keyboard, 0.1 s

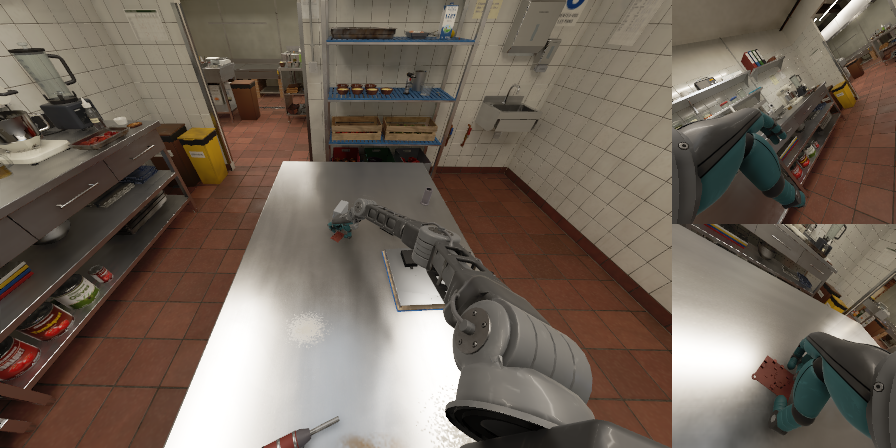R 18 742 732, -1 100 0, -85 -1 52, 28, tips 16 17 106, 16 77 107, 6 44 74, -10 40 66. L -470 392 -136, -35 87 35, 62 50 -61, 82, tips 15 2 124, 24 -95 125, 7 -95 125, -10 -40 66. Base. Head -66 42. Camera 1498, 0 68 74, 100 0 0

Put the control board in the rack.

R> x4 thumb 1 2 -1 index 0 -1 -1 middle 0 0 -2 ring 0 0 -2 L> x1
